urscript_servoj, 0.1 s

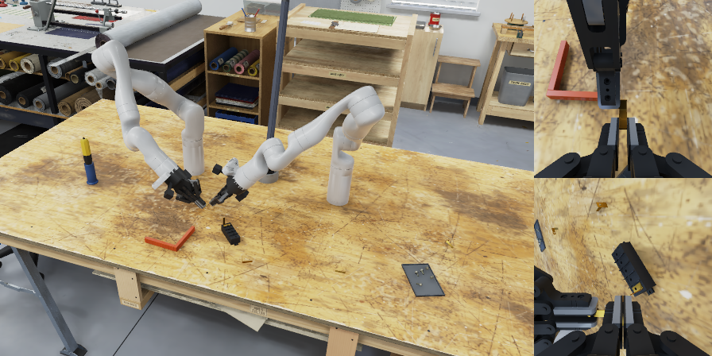R joints -33 47 -47 115 -31 30 24, 457 -110 138, 0 74 -67, 0 -67 -74, 1. L joints -13 51 -60 109 16 17 51, 444 -51 153, 0 -68 -73, -100 1 -1, 7. Camera 1671 512 1078, -81 -25 -53, -31 95 3
servoj([-0.5685, 0.8286, -0.8279, 1.9996, -0.5333, 0.5184, 0.4161]) # right
rq_move(253) # right
servoj([-0.2268, 0.8945, -1.0489, 1.8969, 0.2763, 0.3032, 0.8858]) # left
rq_move(235) # left

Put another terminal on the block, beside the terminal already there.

rq_move(208) # right
rq_move(255) # left
